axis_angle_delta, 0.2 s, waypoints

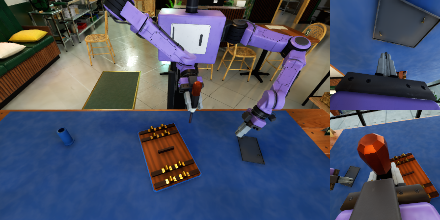R 515 30 231, 82 22 -53, 26 -97 0, 35. L 492 271 61, 15 -37 -91, 99 4 14, 3. Base. Camera 989 -58 634, -74 -5 -68, -9 100 2

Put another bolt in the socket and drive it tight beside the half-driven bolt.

right position: -0.1 0.0 0.1; gripper: 2.6
left position: 0.0 -1.9 0.2; rotation: -0.23 -0.48 -0.85 19.5; gripper: 0.5
